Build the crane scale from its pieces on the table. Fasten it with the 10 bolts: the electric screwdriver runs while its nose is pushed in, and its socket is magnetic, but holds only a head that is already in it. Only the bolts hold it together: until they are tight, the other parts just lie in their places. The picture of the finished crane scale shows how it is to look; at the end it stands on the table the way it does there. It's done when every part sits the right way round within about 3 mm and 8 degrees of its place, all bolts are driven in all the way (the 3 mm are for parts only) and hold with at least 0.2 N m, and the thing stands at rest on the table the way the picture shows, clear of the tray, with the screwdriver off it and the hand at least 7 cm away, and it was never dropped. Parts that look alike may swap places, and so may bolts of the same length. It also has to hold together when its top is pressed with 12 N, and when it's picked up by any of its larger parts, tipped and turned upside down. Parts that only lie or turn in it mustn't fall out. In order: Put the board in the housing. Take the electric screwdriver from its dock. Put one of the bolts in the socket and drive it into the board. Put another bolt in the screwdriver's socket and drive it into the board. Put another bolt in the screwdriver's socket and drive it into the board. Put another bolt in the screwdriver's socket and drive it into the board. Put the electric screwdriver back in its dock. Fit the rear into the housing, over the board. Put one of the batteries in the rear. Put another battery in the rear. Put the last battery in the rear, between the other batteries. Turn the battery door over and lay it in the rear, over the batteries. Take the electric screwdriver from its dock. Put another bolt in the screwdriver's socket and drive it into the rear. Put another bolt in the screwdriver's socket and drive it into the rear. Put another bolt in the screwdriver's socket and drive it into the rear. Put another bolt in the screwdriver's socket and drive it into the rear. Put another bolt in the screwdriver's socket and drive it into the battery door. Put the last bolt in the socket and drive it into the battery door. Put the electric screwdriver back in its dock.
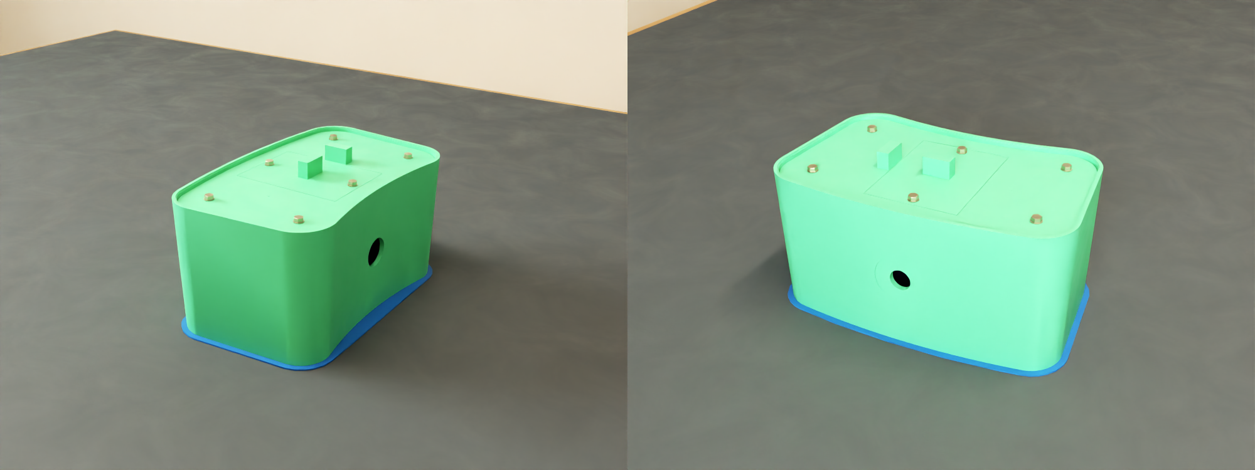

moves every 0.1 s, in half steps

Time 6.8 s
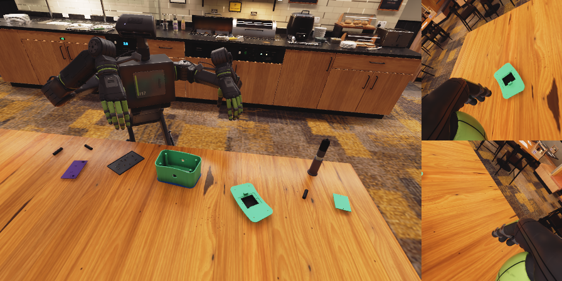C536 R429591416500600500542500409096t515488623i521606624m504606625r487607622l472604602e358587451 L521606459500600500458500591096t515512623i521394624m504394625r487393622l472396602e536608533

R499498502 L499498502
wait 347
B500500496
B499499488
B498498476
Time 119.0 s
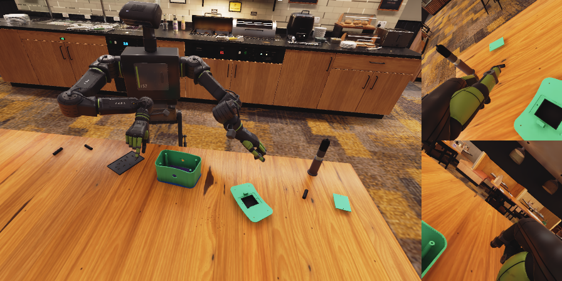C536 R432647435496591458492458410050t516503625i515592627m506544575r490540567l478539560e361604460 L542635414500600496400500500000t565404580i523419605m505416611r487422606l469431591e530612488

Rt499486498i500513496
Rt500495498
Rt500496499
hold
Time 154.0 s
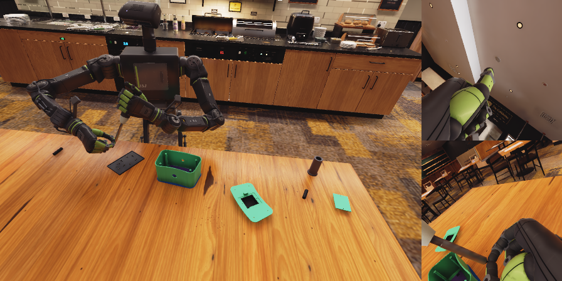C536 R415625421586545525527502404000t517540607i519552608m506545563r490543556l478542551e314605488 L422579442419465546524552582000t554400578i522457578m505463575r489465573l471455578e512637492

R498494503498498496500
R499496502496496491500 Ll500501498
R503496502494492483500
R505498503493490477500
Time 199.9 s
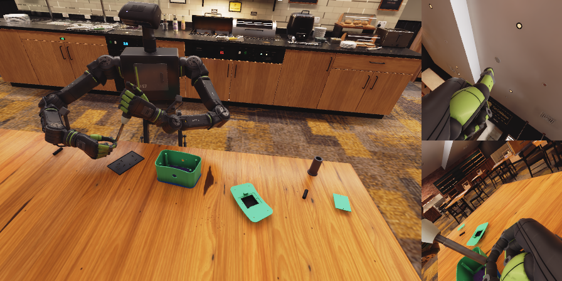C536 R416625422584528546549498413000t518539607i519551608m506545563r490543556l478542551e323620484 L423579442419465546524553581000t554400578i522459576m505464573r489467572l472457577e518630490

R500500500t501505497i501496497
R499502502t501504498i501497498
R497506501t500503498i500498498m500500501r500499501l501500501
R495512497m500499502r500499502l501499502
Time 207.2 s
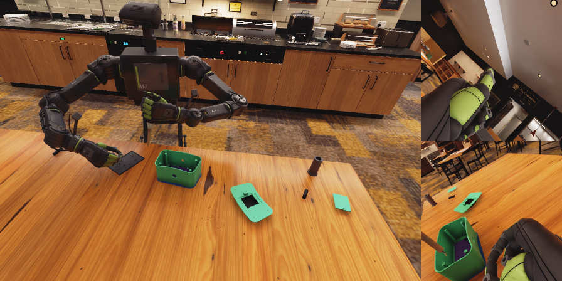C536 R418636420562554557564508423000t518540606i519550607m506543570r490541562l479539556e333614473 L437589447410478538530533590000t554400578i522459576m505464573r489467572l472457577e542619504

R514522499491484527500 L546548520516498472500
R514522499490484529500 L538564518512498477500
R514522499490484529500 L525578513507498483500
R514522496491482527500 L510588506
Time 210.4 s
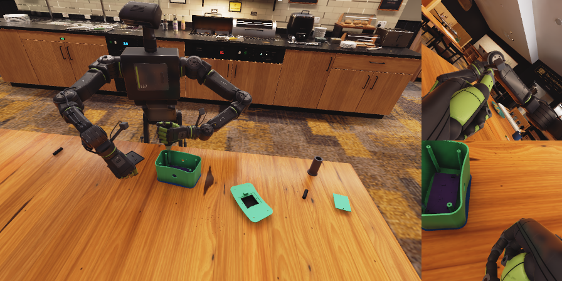C536 R425656417492586551574539446000t518540606i519550607m506543570r490541562l479539556e358603460 L447622451406492534532515593000t554400578i522459576m505464573r489467572l472457577e548620514

L497500501
L496504500
L497506498
L500506500
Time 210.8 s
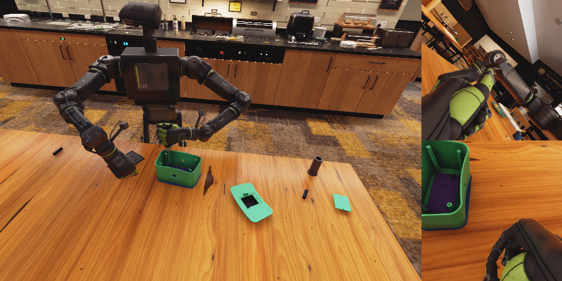C536 R425656417492586551574539446000t518540606i519550607m506543570r490541562l479539556e358603460 L447624450406492534532515593000t554400578i522459576m505464573r489467572l472457577e547621513

L502504504
L502502504
L501502503
hold
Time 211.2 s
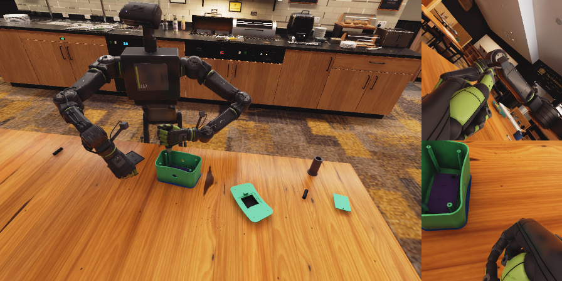C536 R425656417492586551574539446000t518540606i519550607m506543570r490541562l479539556e358603460 L448625451406492534532515593000t554400578i522459576m505464573r489467572l472457577e547622514

L498500503
L499496502
L499496502
hold
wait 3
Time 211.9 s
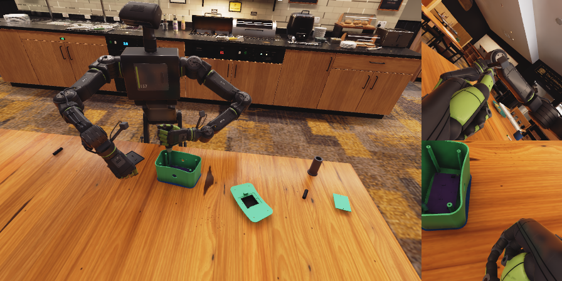C536 R425656417492586551574539446000t518540606i519550607m506543570r490541562l479539556e358603460 L448625451406492534532515593000t554400578i522459576m505464573r489467572l472457577e548621514

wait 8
L498498503
hold
L496498502
L495498501
hold
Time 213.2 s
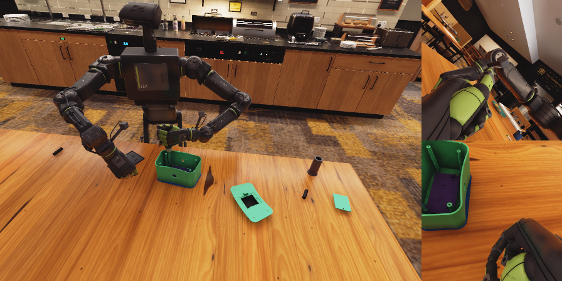C536 R425656417492586551574539446000t518540606i519550607m506543570r490541562l479539556e358603460 L447625451406492534532515593000t554400578i522459576m505464573r489467572l472457577e547622514

L497498501
L500498500
L502498501
L502498504
hold
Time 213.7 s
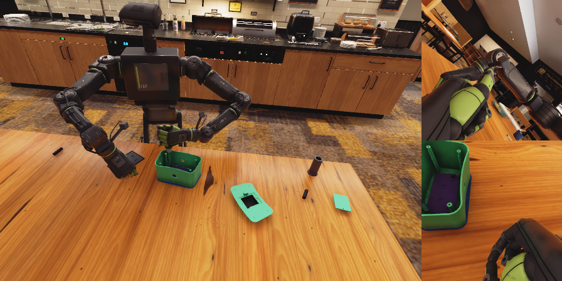C536 R425656417492586551574539446000t518540606i519550607m506543570r490541562l479539556e358603460 L448626451406492534533515593000t554400578i522459576m505464573r489467572l472457577e547622514

L499498506
L497500505
L496500502
hold
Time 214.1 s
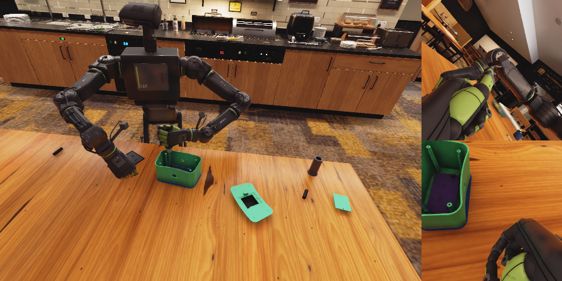C536 R425656417492586551574539446000t518540606i519550607m506543570r490541562l479539556e358603460 L447626451406492534533515593000t554400578i522459576m505464573r489467572l472457577e547622514

L497498501
hold
L499498502
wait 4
Le502488492
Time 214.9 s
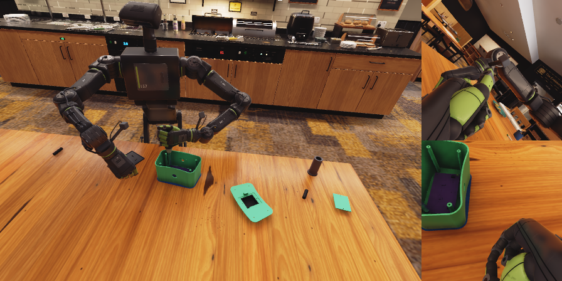C536 R425656417492586551574539446000t518540606i519550607m506543570r490541562l479539556e358603460 L448626451406492534532515593000t554400578i522459576m505464573r489467572l472457577e547622514

hold
hold
hold
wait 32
L499500502
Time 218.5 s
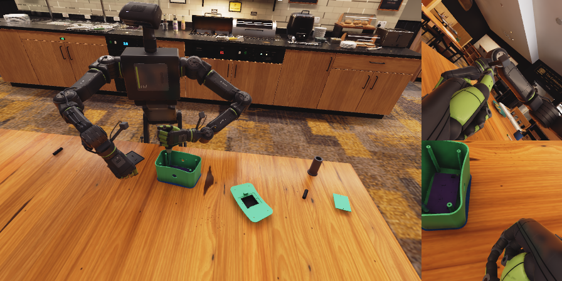C536 R425656417492586551574539446000t518540606i519550607m506543570r490541562l479539556e358603460 L448626451406492534533515593000t554400578i522459576m505464573r489467572l472457577e548621513

L499506502500500500500
L496510502
L499512502502500501500
L499510502
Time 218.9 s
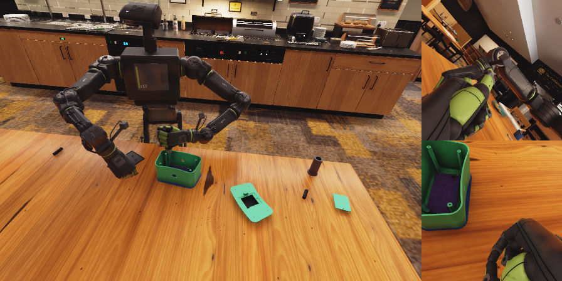C536 R425656417492586551574539446000t518540606i519550607m506543570r490541562l479539556e358603460 L447627451406492534533515593000t554400578i522459576m505464573r489467571l472457577e547622513

L499508502503500502500
hold
hold
hold
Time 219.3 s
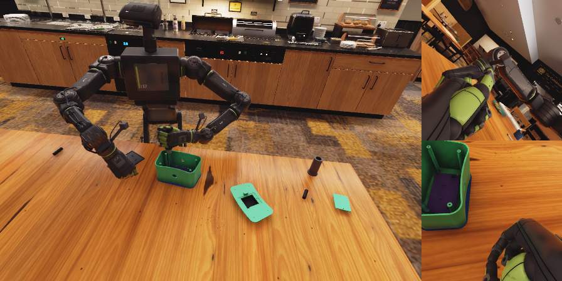C536 R425656417492586551574539446000t518540606i519550607m506543570r490541562l479539556e358603460 L447628451406492534533515593000t554400578i522459576m505464573r489467571l472457577e547622513

hold
R498498503
R488502516496490495500t500501500i500501500m500501501r500499501 L499508502
R475508534489480491500t500498500i499505500m500500502r499500502l500500502
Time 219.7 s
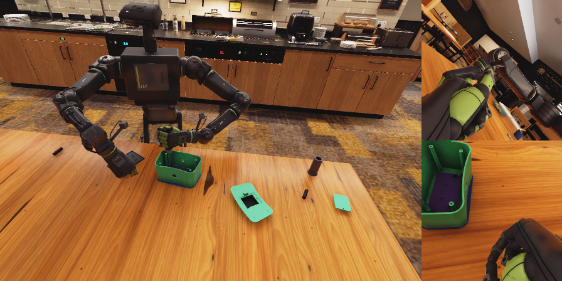C536 R424656418492586550575539446000t518540606i519550607m506543570r490541562l479539556e356604461 L448628451406492534533515593000t554400578i522459576m505464573r489467572l472457577e547622513

R465512544487474487500t500495500i499509500m500500502r500499503
R460514548488470486500m500500502r500499503 L498508503
R462514549487470487500m500500502r500500502l500500502
R464514549487470487500m500500502r500500501 L499508502
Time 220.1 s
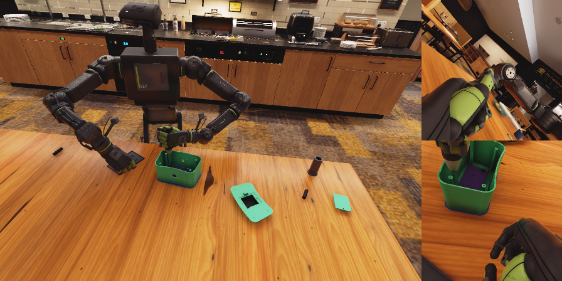C536 R416660428491592538589525462001t518535606i518559607m507543573r490540565l479539559e342609467 L447628451406492534533515593000t554400578i522459576m505464573r489467571l472457577e547622513

R464516549488470486500
R462518549488470486500e445512537 L499508502
R463522548485472486500
R464526546487472487500
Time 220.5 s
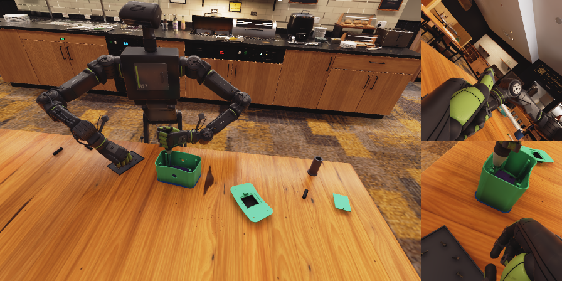C536 R408664438493597525597512481001t518535606i518559607m507543574r490540566l479539560e329612475 L447628451406492534533515593000t554400578i522459576m505464573r489467571l472457577e547621513

R471538537490476489500 L501510503
R484548523495484492500
R493536512498492496500
hold
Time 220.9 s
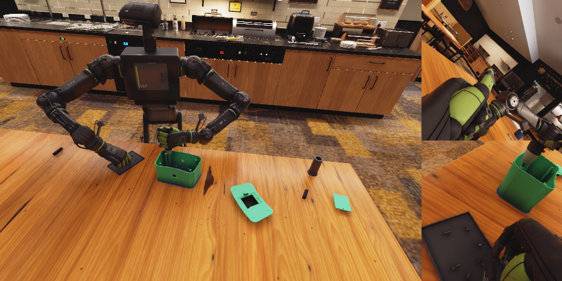C536 R404673443496598519600505494001t518535606i518559607m507543574r490540566l479539560e325616481 L447628451406492534533515593000t554400578i522459576m505464573r489467571l472457577e547622513

hold
L501508503
hold
hold
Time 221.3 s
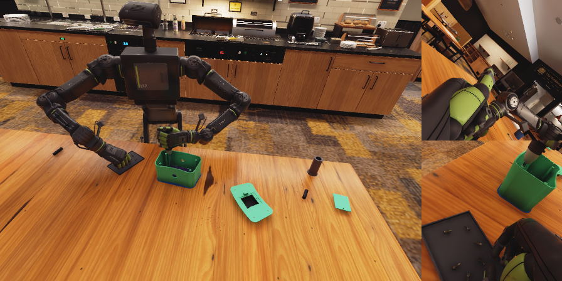C536 R404673443496598519600505494001t518535606i518559607m507543574r490540566l479539560e325616481 L447628451406492534533515593000t554400578i522459576m505464573r489467571l472457577e547622513

L499510502
hold
hold
L501508503
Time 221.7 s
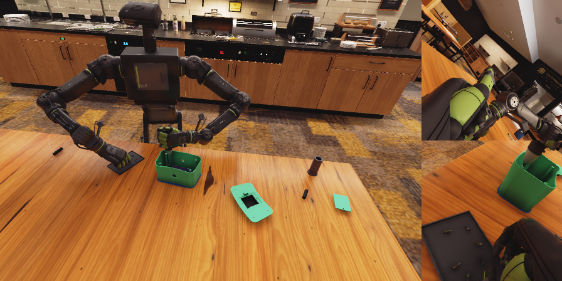C536 R404673443496598519600505494001t518535606i518559607m507543574r490540566l479539560e325616481 L447629451406492534533515593000t554400578i522459576m506464573r489467571l472457577e547622513

hold
L501508503
hold
hold
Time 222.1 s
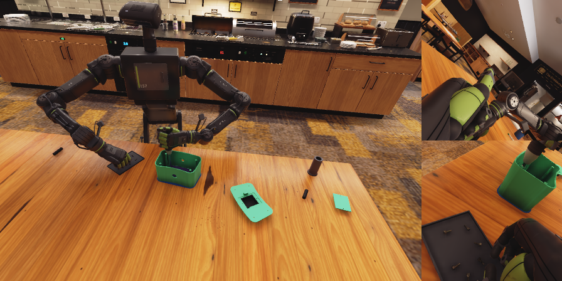C536 R404673443496598519600505494001t518535606i518559607m507543574r490540566l479539560e325616481 L447629451406492534533515593000t554400578i522459576m506464573r489467571l472457577e547622513

hold
L501510503
hold
hold
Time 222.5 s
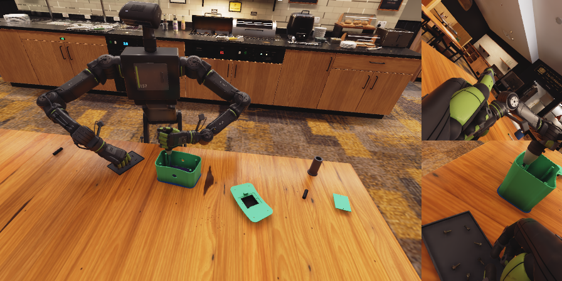C536 R404673443496598519600505494001t518535606i518559607m507543574r490540566l479539560e325616481 L447629451406492534532515593000t554400578i522458576m505464574r489466572l472456577e547622513

Lr499500496
Lm500499495
hold
hold
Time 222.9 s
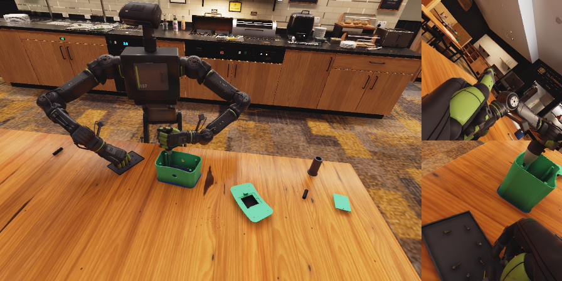C536 R404673443496598519600505494001t518535606i518559607m507543574r490540566l479539560e325616481 L447629451406492534533515593000t554400578i522459576m506464573r489467571l472457577e547622513

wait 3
L499506502
L499500502502500501500
L501468503501500498500
L502424504
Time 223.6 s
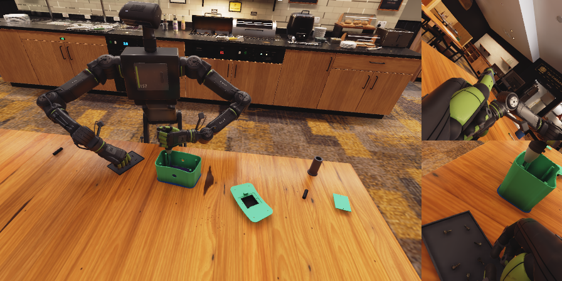C536 R404673443496598519600505494001t518535606i518559607m507543574r490540566l479539560e325616481 L447626451406494534533514593000t554400578i522459576m506464573r489467571l472457577e548620513

L501392503
L495388504499500502500
L495418504
L499464502
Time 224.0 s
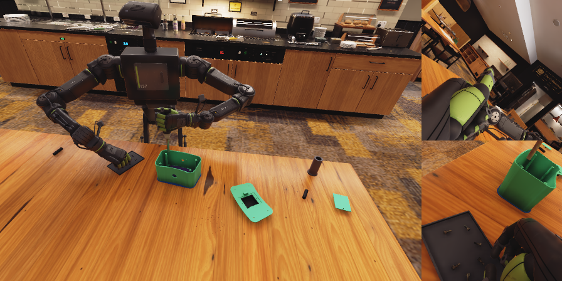C536 R404673443496598519600505494001t518535606i518559607m507543574r490540566l479539560e325616481 L447605451406492534533515593000t554400578i522459576m506464573r489467571l472457577e551610512

L499492502500500500500
hold
hold
hold
L501496503
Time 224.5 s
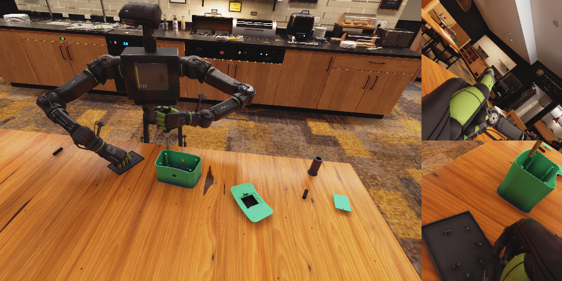C536 R404673443496598519600505494001t518535606i518559607m507543574r490540566l479539560e325616481 L447605451406492534533515593000t554400578i522459576m506464573r489467571l472457577e551610512

hold
hold
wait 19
R501500503499502497500
R501504505500508496500
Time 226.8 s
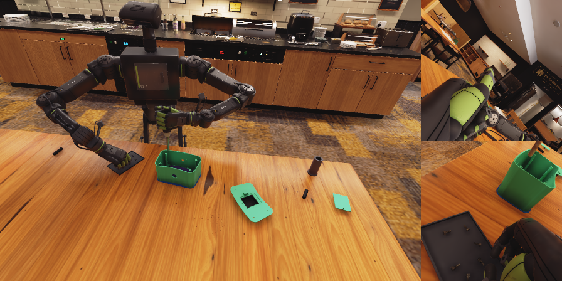C536 R404673444497598519600504492001t518535606i518559607m507543574r490540566l479539560e324616481 L447605451406492534533515593000t554400578i522459576m506464573r489467571l472457577e551610512

R502506508500512493500
R503504506500514493500
R502504508499514495500
R504506509499514495500
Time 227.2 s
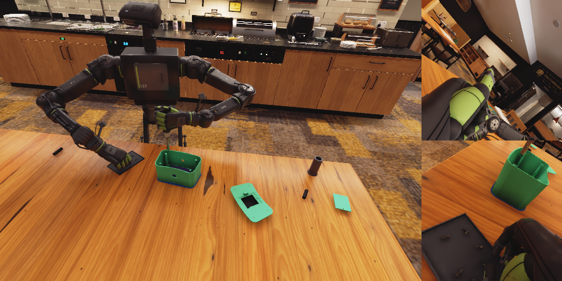C536 R405675445504598519598499482001t518535606i518559607m507543574r490540566l479539560e322617484 L447604451406492534533515593000t554400578i522459576m506464573r489467571l472457577e551610512

R501508505
R499508502
R500508500
R501510503
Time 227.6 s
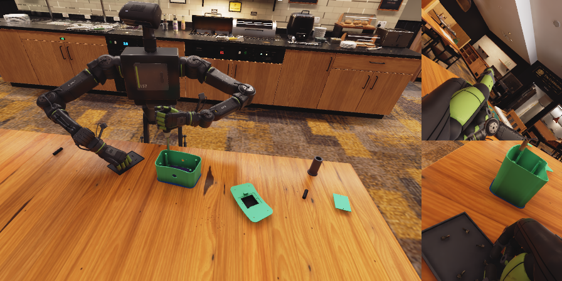C536 R405677445505598519598498480001t518535606i518559607m507543574r490540566l479539560e321618485 L447605451406492534533515593000t554400578i522459576m506464573r489467571l472457577e551610512

R501508503
R501506503
R500506500
R500506500
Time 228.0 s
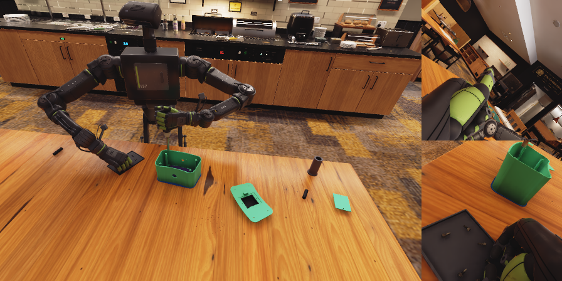C536 R405679445505598519598499480001t518535606i518559607m507543574r490540566l479539560e322619485 L447604451406492534533515593000t554400578i522459576m506464573r489467571l472457577e551610512

R499506502
R499498502i500501501
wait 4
Ri499500500
hold
hold
